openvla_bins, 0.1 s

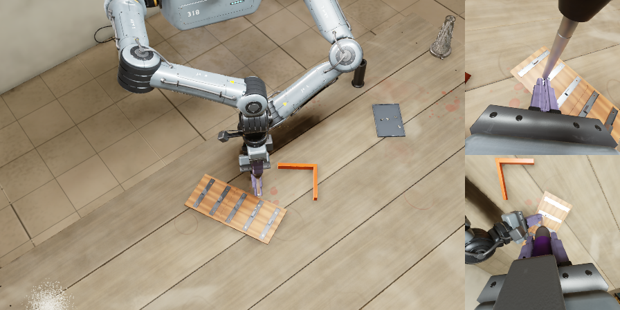R 71 26 1590, 7 57 82, 11 81 -58, 33. L 82 117 1747, 13 98 14, -99 13 -1, 2. Base. Camera 1563, -7 -58 -81

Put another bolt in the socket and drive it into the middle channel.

128 128 128 128 128 128 0 128 127 127 128 128 128 1 128 128 128
